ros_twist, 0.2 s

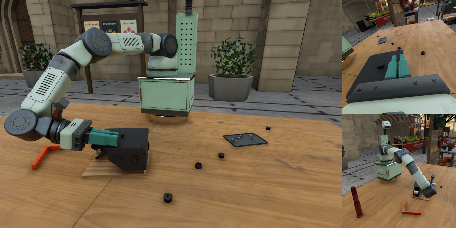R 513 -35 120, -31 93 -21, 95 30 -4, 8. Camera 934 229 353, -92 -21 -32, -22 97 0

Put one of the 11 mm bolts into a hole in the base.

twist: {linear: {x: 0.001, y: -0.006, z: -0.005}, angular: {x: 0.00, y: 0.00, z: 0.00}}
gripper: {position: 0.000}
